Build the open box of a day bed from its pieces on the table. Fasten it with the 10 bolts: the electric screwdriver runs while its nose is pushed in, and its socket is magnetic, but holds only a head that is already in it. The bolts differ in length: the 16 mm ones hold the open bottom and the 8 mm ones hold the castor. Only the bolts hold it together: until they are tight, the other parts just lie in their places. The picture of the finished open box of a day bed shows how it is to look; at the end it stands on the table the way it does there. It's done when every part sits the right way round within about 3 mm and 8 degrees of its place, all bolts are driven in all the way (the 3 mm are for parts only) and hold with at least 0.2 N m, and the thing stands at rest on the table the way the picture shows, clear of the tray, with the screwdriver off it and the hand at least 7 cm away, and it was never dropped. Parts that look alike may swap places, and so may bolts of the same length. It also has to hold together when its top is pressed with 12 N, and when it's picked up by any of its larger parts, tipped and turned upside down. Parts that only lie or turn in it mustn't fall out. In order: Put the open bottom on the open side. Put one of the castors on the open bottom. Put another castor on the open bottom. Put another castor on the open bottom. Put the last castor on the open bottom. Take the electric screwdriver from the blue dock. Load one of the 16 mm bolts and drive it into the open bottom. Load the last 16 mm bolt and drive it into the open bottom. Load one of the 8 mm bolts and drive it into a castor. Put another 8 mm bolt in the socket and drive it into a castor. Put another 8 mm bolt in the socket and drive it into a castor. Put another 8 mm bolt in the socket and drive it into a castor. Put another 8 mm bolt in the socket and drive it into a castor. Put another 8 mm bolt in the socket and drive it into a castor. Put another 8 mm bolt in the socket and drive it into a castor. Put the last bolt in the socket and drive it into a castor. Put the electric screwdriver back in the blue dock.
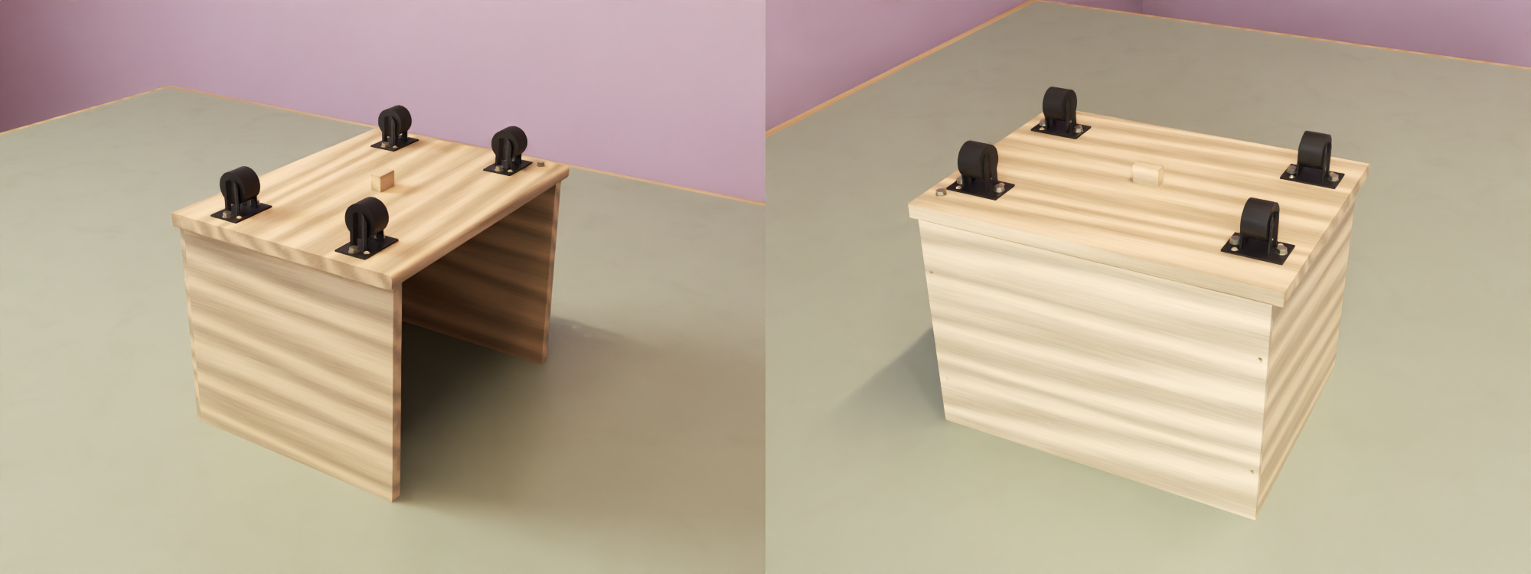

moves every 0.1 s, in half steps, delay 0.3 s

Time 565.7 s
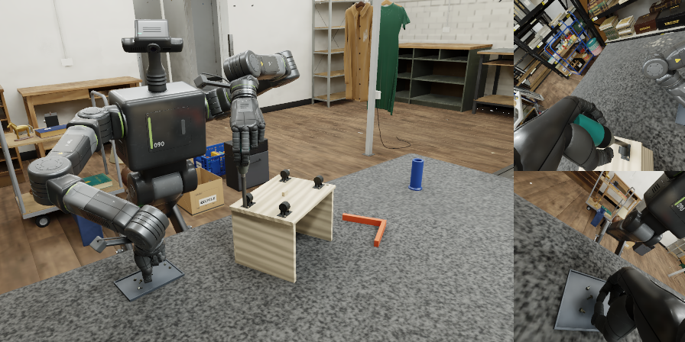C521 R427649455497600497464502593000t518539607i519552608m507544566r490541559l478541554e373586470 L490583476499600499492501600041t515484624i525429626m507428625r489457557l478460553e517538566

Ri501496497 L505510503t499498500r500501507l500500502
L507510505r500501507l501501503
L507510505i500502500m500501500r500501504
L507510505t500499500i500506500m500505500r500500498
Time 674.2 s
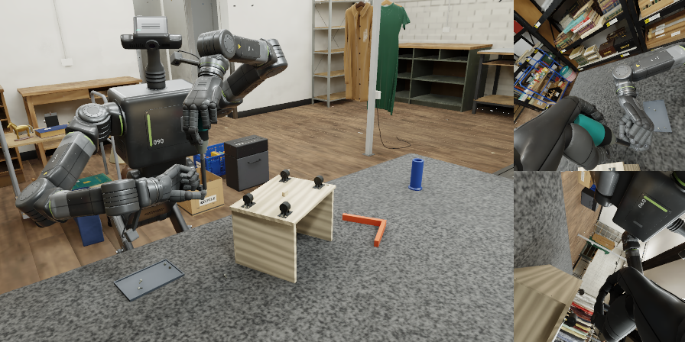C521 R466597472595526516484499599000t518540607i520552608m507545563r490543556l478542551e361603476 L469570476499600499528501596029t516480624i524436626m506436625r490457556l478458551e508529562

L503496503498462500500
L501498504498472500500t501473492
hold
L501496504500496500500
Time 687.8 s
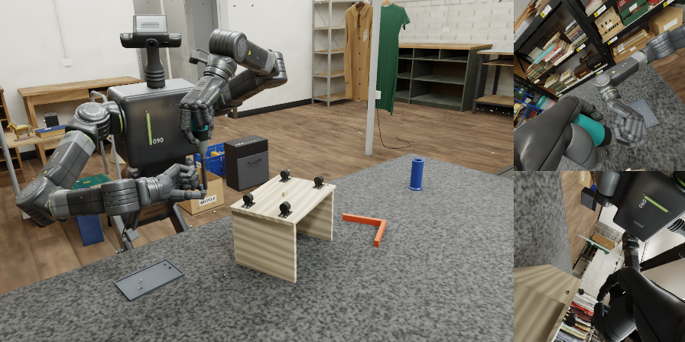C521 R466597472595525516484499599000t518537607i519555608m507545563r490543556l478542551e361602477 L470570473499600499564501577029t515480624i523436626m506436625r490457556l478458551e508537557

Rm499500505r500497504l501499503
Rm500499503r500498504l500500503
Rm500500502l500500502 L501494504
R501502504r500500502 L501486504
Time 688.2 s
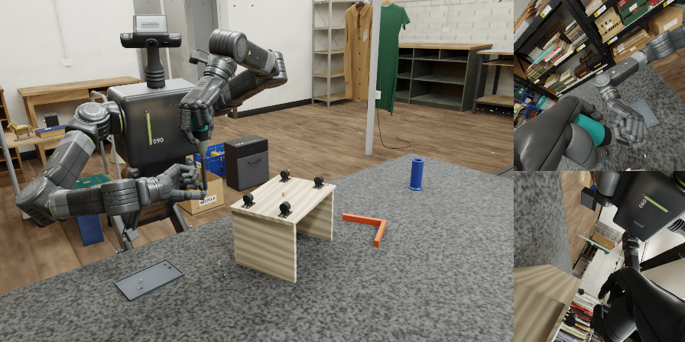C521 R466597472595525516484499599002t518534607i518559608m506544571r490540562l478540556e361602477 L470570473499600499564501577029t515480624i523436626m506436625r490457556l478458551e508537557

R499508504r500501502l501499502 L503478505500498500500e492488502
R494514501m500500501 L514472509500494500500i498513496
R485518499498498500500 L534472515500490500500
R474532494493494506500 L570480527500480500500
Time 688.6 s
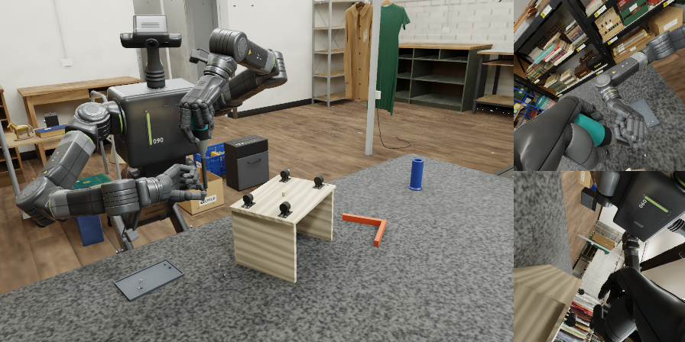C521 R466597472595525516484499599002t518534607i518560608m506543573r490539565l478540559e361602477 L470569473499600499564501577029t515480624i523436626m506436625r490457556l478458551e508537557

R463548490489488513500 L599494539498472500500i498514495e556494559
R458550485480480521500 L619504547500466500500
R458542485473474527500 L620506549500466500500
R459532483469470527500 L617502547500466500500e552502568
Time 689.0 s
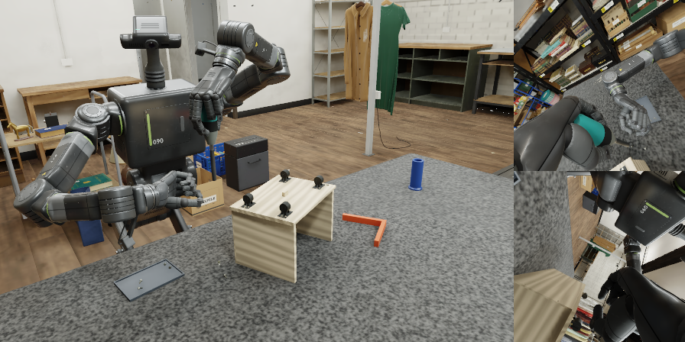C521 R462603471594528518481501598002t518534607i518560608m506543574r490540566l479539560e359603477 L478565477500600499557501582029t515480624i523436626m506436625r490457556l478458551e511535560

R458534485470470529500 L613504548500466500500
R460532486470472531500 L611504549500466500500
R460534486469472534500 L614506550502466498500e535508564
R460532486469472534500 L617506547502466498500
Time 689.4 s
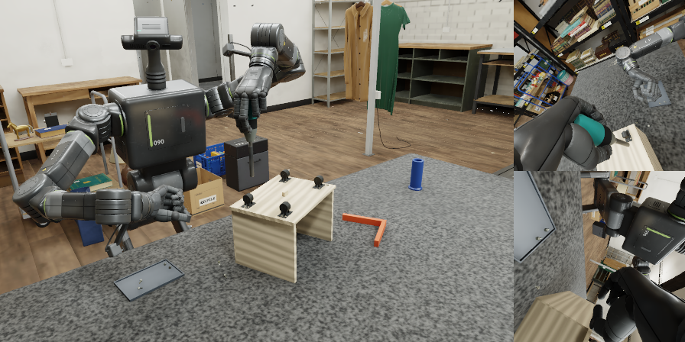C521 R454612468585546527464512592002t518534607i518560608m506543574r490540566l479539560e361599475 L500567487499600499537501593029t515480624i524436626m506436625r490457556l478458551e523535575

R460532486469474534500e518456488 L615502548500466498500e525506556
R460530488469474534500e513444487 L617502547500466500500
R460530488469474534500e513438487 L613502546500468500500
R461532490469476534500e516446490 L593514538500474500500
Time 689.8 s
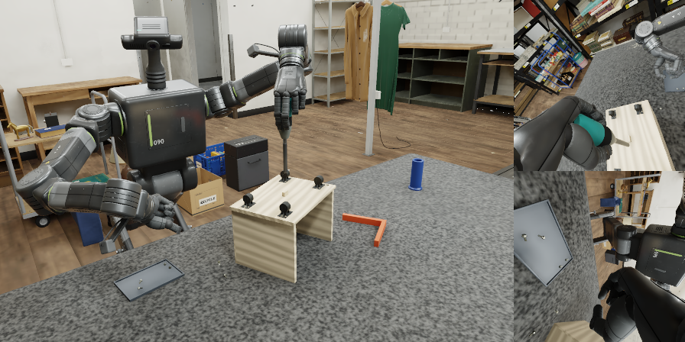C521 R446620466567568530444520580002t518534607i518560608m506543574r490540566l479539560e365593473 L521569497500600499515501599029t515480624i524436626m506436625r490457556l478458551e530537587

R462532488469478536500e519446494 L565524526500480498500
R462532488469478536500e525450494 L532532515
R462534488470480538500e530452495 L512534508
R458534487470480540500e532454497 L501530504
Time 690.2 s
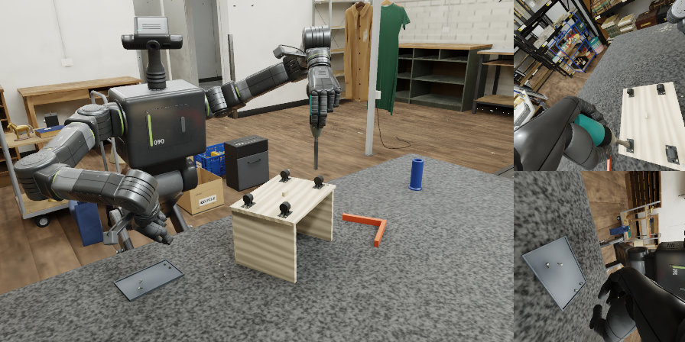C521 R438627464546586523427521566002t518534607i518560608m506543574r490540566l479539560e367583470 L540571505500600499495501600029t515480624i524436626m506436625r490457556l478458551e534539597

R459534489470482540500e535456500 L497520503
R463534492473486535500e537466502 L495508503
R470536493476488530500e538478504
R476536495484492522500
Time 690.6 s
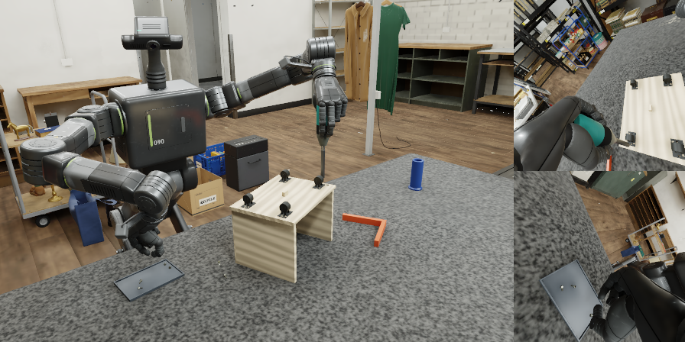C521 R430636461520598509415512551002t518534607i518560608m506543574r490540566l479539560e372573469 L543578506501600499492501600029t515480624i524436626m506436625r490457556l478458551e536542600

R485532497491496512500 L498496500
R492524502
R497516503
R498506502500500500500
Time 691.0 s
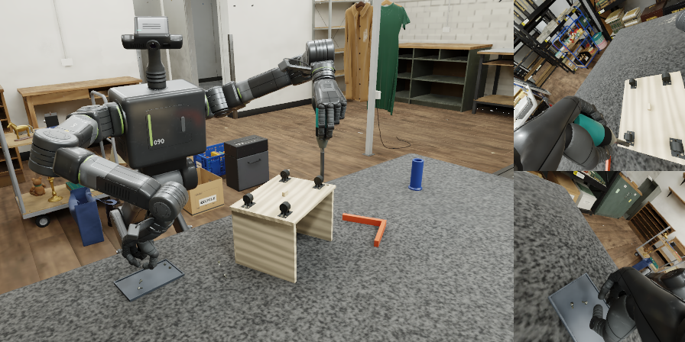C521 R424643459502600497410503544002t518534607i518560608m506543574r490540566l479539560e378568470 L543579507501600499492501600029t515480624i524436626m506436625r490457556l478458551e537543600

hold
hold
hold
hold
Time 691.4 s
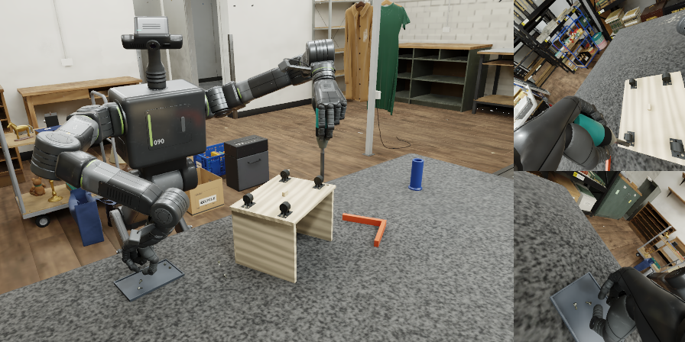C521 R424646459501600495410503544002t518534607i518560608m506543574r490540566l479539560e379570470 L543579506501600499492501600029t515480624i524436626m506436625r490457556l478458551e537543600

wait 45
Li498513496
hold
hold
hold
hold
hold
hold
hold
R498500500
R495506495
R491512490
R491516488
R491518490
R495518495
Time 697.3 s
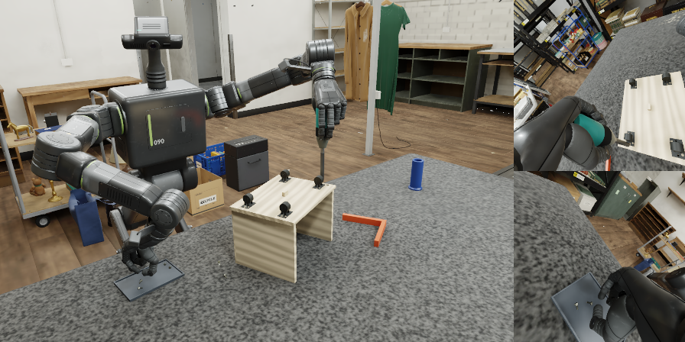C521 R423647458500600496410502544002t518534607i518560608m506543574r490540566l479539560e379571470 L543579507501600499492501600029t515480624i524436626m506436625r490457556l478458551e537543600

R498516500
hold
R500502502
hold
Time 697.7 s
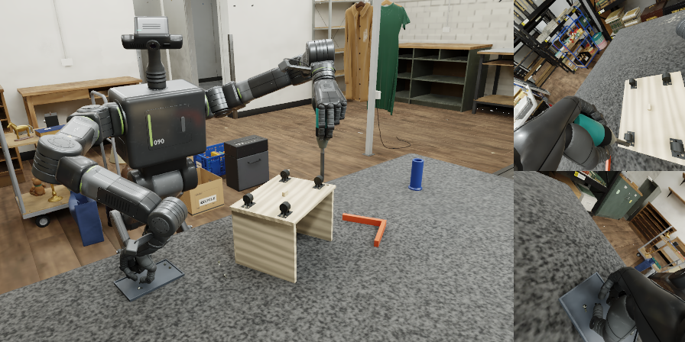C521 R422651457500600496410502544002t518534607i518560608m506543574r490540566l479539560e379573470 L543579506501600499492501600029t515480624i524436626m506436625r490457556l478458551e537543600

hold
Lt502473492
R498498500
hold
R496500499
Ri500499499
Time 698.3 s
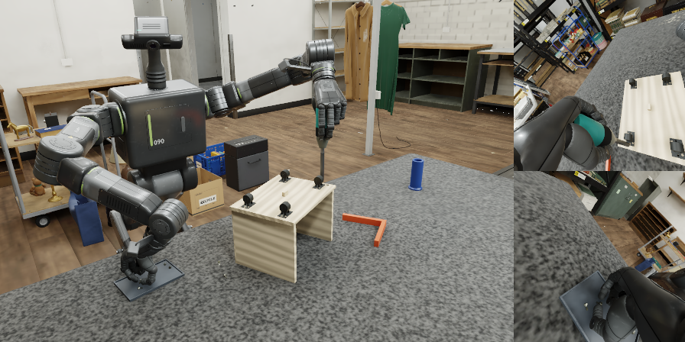C521 R423652457500600496410502544002t518534607i518559608m506543574r490540566l479539560e379573470 L543579507501600499492501600029t515480624i524436626m506436625r490457556l478458551e537543600

Rt500501500i500498500
Rt500505499i501495500
Rt500504500
Rt500503500i501495500
Rt500502500i500496500
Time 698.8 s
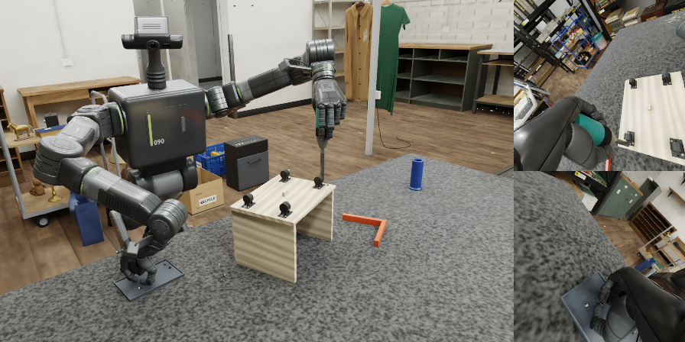C521 R422652456500600495410502544002t518534607i518559608m506543574r490540566l479539560e379573470 L543579507501600499492501600029t515480624i524436626m506436625r490457556l478458551e537543600

R498494502
Rt500503500
R498502502t500501499i500498499m500500499r500500499l500500499
Rt500502498m500500497r500500497l500500498
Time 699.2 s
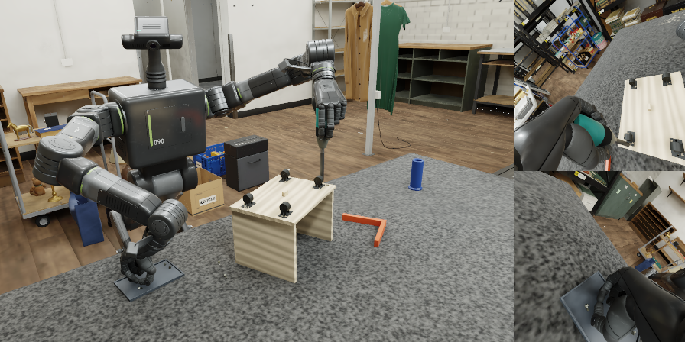C521 R422652456500600495410502544000t518539607i519553607m506543574r490540566l479539560e379573470 L543579507501600499492501600029t515480624i524436626m506436625r490457556l478458551e537543600

Rl500500497
Rt500503499i500497499m500500497r500500497
Rt500503499m500500497r500500497l501500497
Rm500500497e496522501
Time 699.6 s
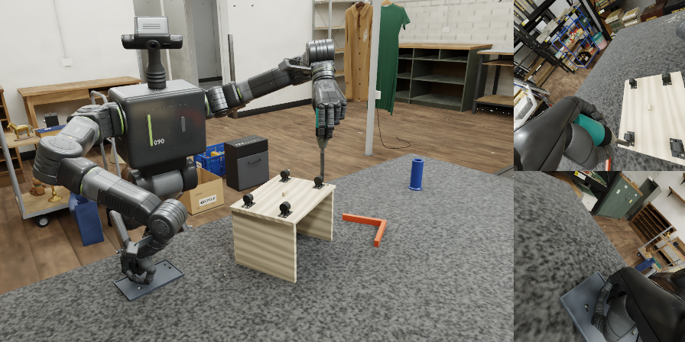C521 R422652457500600495410502544000t518539606i519552608m506543573r490540565l479539559e379573470 L543579507501600499492501600029t515480624i524436626m506436625r490457556l478458551e537543600

Rm500500497r500501498l500501498
Ri501497498r499501498
Rm500501498l500501499
Rr499501499l500501499
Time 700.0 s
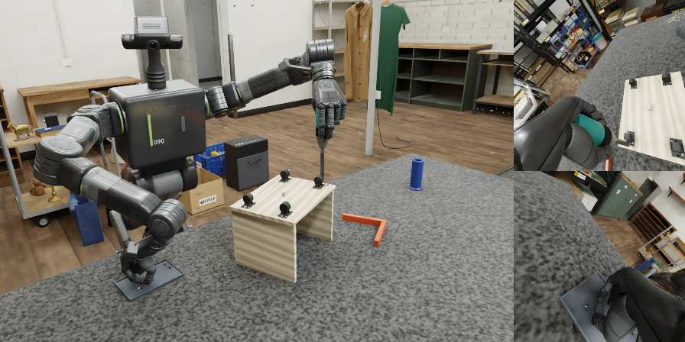C521 R422652457500600495410502544000t518539606i519552608m506543569r491540561l479539555e379574470 L543579507501600499492501600029t515480624i524436626m506436625r490457556l478458551e537543600

Rr500501499 Lt501474492
R498500500
R498496500
R498490500e504488499
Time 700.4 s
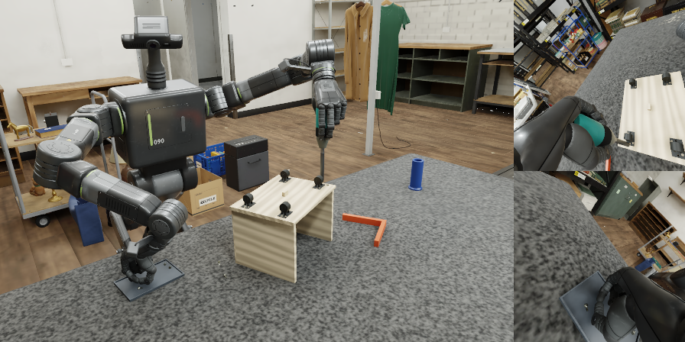C521 R422652457500600496410502544000t518539606i520552608m507544566r490541560l479540554e378576470 L543579507501600499492501600029t515480624i524436626m506436625r490457556l478458551e537542600

R498482500
R498476500e506476499
hold
hold
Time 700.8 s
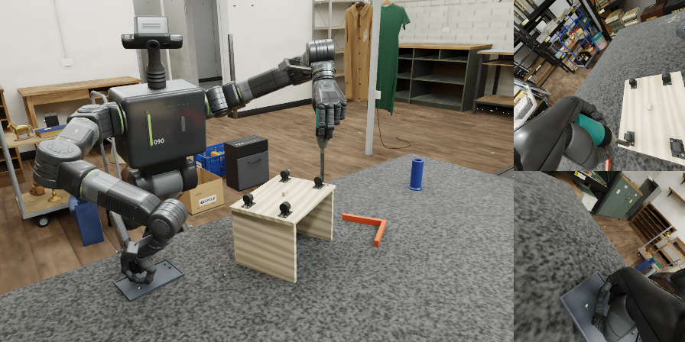C521 R422652457500600496410502544000t518539606i520552608m507544566r490542559l478541554e378575470 L543579506501600499492501600029t515480624i524436626m506436625r490457556l478458551e537543600

R498498502
Rt501503499
hold
hold
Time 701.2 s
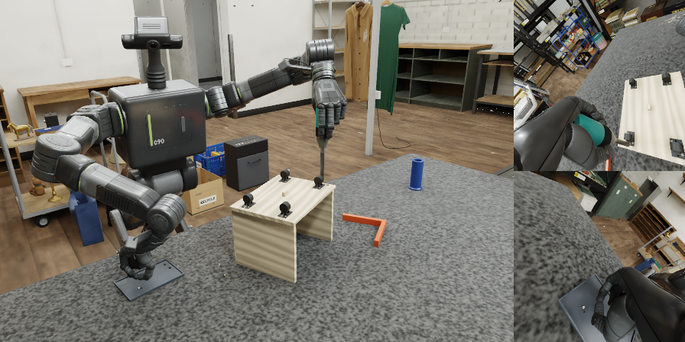C521 R422649457501600495410502544000t518539606i520552608m507544566r490542559l478541554e378572470 L543579507501600499492501600029t515480624i524436626m506436625r490457556l478458551e537543600

hold
hold
hold
hold
hold
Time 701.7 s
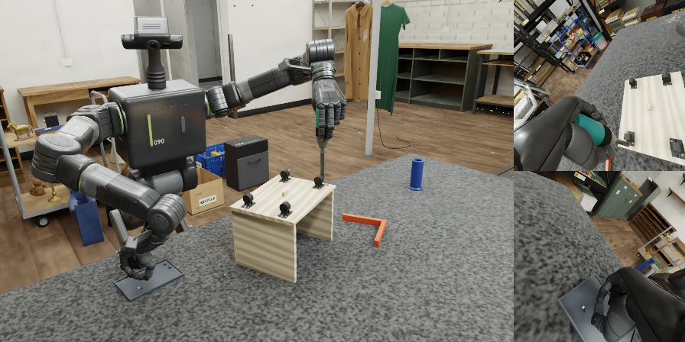C521 R422649456501600496410502544000t518539606i520552608m507544566r490542559l478541554e378572470 L543579506501600499492501600029t515480624i524436626m506436625r490457556l478458551e537543600

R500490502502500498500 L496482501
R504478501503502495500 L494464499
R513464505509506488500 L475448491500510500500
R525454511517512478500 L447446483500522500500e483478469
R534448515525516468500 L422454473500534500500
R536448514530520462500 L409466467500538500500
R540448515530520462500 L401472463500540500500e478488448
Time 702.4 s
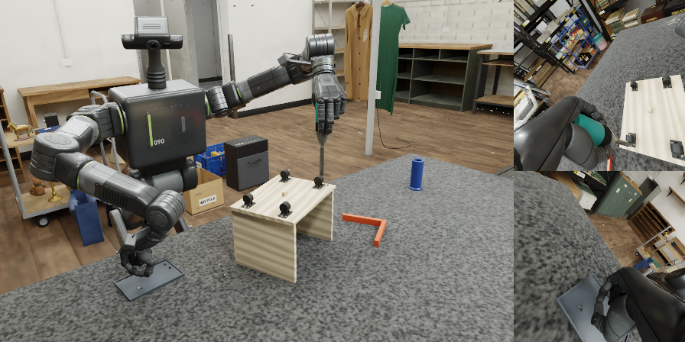C521 R424645457504600498411504545000t518539606i520552608m507544566r490542559l478541554e377571470 L542574506501600499494501600029t515480624i524436626m506436625r490457556l478458551e536541599

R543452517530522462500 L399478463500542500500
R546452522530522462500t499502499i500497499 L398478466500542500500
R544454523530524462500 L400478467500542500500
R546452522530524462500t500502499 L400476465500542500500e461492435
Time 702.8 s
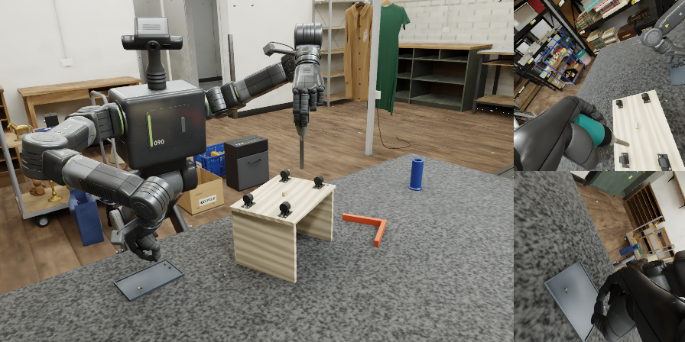C521 R432635460526595514419514557000t518540606i520551607m507544566r490542559l478541554e372570469 L528568499500600499517501598029t515480624i524436626m506436625r490457556l478458551e532538591

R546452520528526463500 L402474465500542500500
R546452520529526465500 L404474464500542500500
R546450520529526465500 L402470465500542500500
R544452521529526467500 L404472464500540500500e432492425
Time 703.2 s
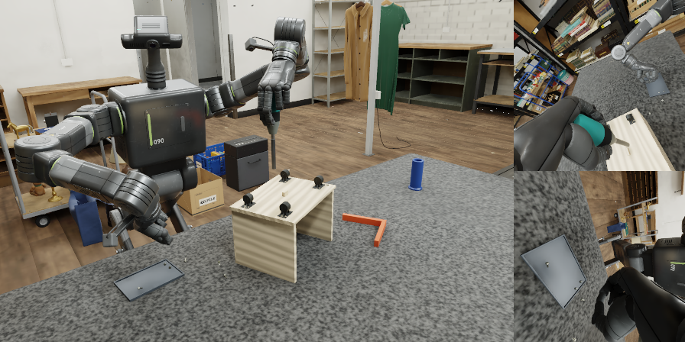C521 R441625463551582526433519572000t518540606i519551607m507544566r490542559l478541554e368572470 L510564490500600499544501590029t515480624i524436626m506436625r490457556l478458551e526537579

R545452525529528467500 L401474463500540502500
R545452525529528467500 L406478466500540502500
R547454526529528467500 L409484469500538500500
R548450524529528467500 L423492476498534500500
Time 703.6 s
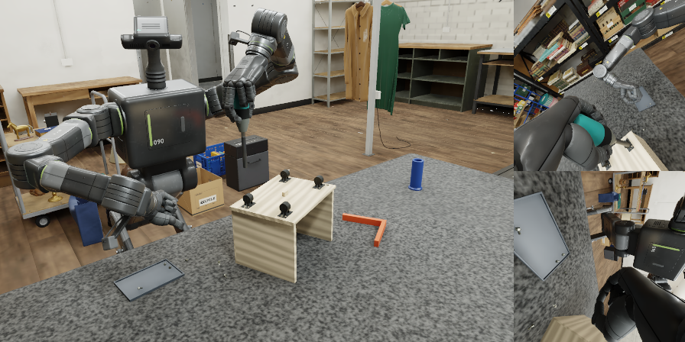C521 R451615466573562529451517586000t518540606i519551607m507544566r490542559l478541554e364576470 L492559481500600499567501574029t515480624i524436626m506436625r490457556l478458551e515535565

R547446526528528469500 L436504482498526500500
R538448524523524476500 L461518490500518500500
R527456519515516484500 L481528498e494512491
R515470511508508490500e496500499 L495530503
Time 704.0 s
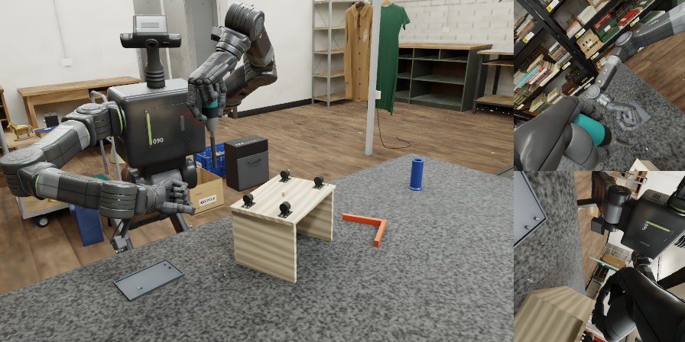C521 R460606470589540523471508595000t518540606i519551607m507544566r490542559l478541554e359580471 L475557473499600499584501555029t515480624i524436626m506436625r490457556l478458551e499535552

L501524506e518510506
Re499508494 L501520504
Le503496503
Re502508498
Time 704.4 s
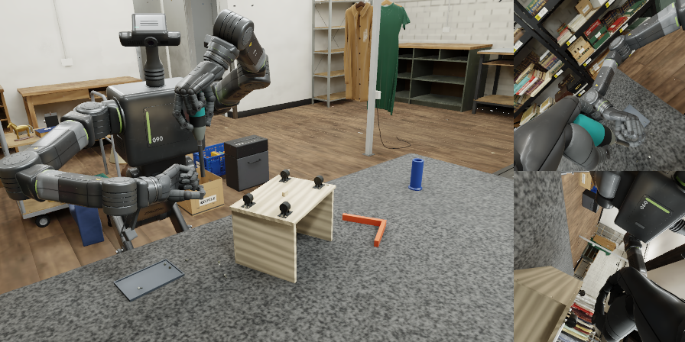C521 R465596472595526516484500599000t518540606i519551607m507544566r490542559l478541554e356582472 L469561470499600499588501548029t515480624i524436626m506436625r490457556l478458551e497537549

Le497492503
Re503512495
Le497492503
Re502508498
